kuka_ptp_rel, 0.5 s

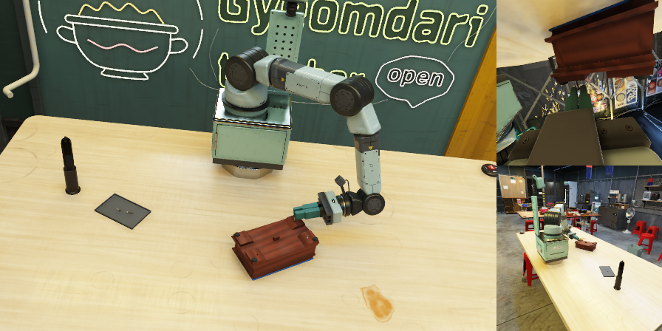R joints -56 76 -5 84 -45 91 -18, 361 160 867, 21 -96 -17, 98 22 0, 6. Camera 1511 -35 1917, -79 2 -61, -4 99 9

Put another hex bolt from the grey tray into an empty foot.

PTP_REL {A1 0.00, A2 0.26, A3 0.02, A4 -0.19, A5 0.03, A6 -0.03, A7 0.06}
GRIP(0.2)
